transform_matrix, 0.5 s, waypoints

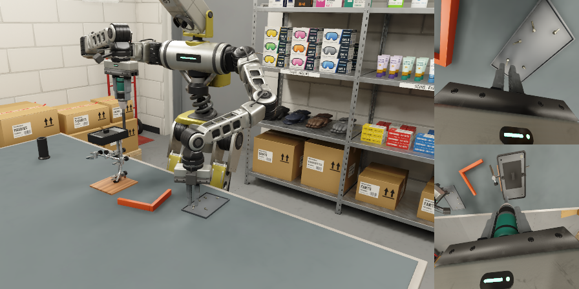R 458 -47 326, 1 -1 -100, 0 -100 1, 34. L 515 273 32, 0 0 -100, -39 92 0, 10. Base. Camera 1419 835 595, -83 -44 -33, -48 88 2
right matrix: 1.000 -0.001 0.010 0.458 -0.001 -1.000 -0.007 -0.047 0.010 0.007 -1.000 0.326; gripper: 0.034
left matrix: -0.921 -0.390 0.000 0.515 -0.390 0.921 0.002 0.273 -0.001 0.002 -1.000 0.032; gripper: 0.010
base: 0.000 0.000 0.000

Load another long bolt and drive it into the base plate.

right matrix: 1.000 -0.001 0.010 0.458 -0.001 -1.000 -0.007 -0.047 0.010 0.007 -1.000 0.327; gripper: 0.000
left matrix: -0.917 -0.398 0.000 0.515 -0.398 0.917 0.002 0.272 -0.001 0.002 -1.000 0.013
